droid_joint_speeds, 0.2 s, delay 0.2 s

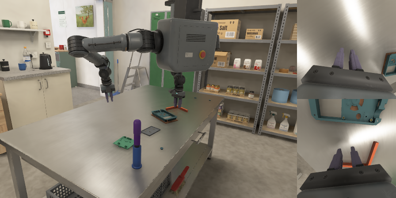R joints 76 35 -122 129 -63 -34 -110, 235 -162 72, 0 0 -100, 94 34 1, 28. L joints 76 76 -100 118 -59 -12 -61, 382 341 142, 13 -16 -98, -17 -98 13, 20. Torso joints 471. Base. Camera -911 729 561, 84 -46 -29, -47 -88 3

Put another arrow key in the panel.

[0.15, 0.73, -0.08, -0.03, 0.23, 0.17, -0.14, 0.70, 0.02, 0.01, 0.01, 0.01, -0.02, 0.01, 0.01, 0.79, -0.008, 0.000, 0.000, 0.00]
